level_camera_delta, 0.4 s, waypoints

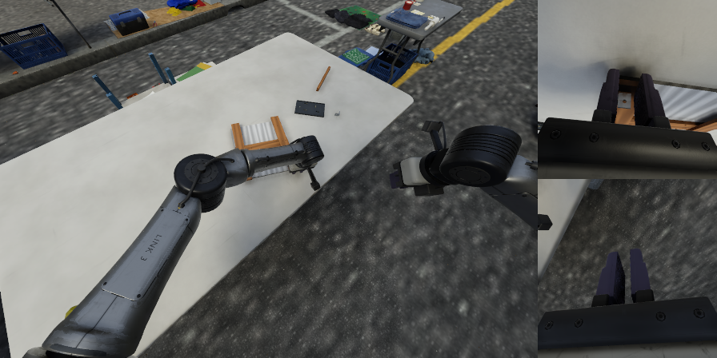R 330 402 209, 0 97 26, 100 0 0, 11. L 112 614 374, -6 97 24, -97 -1 -24, 21. Base. Head 0 62. Camera 647, 0 88 47, 100 0 0

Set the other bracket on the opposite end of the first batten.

R500497500 L500467500 E499500
